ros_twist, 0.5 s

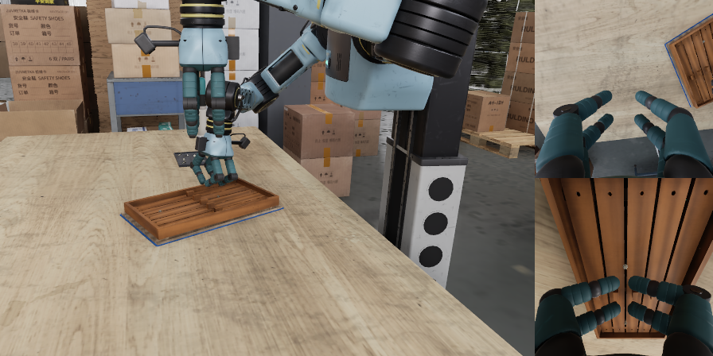R 398 -17 46, 15 9 -99, -54 84 -1, 8, tips 19 -12 109, 19 13 109, -19 12 109, -19 -12 109. L 393 339 276, 0 0 -100, 0 -100 0, 29, tips 19 22 130, 19 -23 131, -19 -23 131, -19 23 131. Base. Camera 371 980 411, -10 -94 -32, -99 10 2

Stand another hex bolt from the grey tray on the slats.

right_twist: {linear: {x: 0.030, y: -0.172, z: 0.007}, angular: {x: 0.00, y: 0.00, z: -0.02}}
right_gripper: {position: 0.003}
right_thumb: {thumb_x: 0.000, thumb_y: 0.001, thumb_z: 0.000}
right_index: {index_x: 0.000, index_y: -0.002, index_z: 0.000}
right_middle: {middle_x: 0.000, middle_y: 0.001, middle_z: -0.001}
right_ring: {ring_x: 0.000, ring_y: 0.000, ring_z: -0.001}
left_twist: {linear: {x: 0.000, y: 0.000, z: 0.000}, angular: {x: 0.00, y: 0.00, z: 0.00}}
left_gripper: {position: 0.029}
left_thumb: {thumb_x: 0.000, thumb_y: 0.000, thumb_z: 0.000}
left_index: {index_x: 0.000, index_y: 0.000, index_z: 0.000}
left_middle: {middle_x: 0.000, middle_y: 0.000, middle_z: 0.000}
left_ring: {ring_x: 0.000, ring_y: 0.000, ring_z: 0.000}
cmd_vel: {linear: {x: 0.000, y: 0.000}, angular: {z: 0.000}}
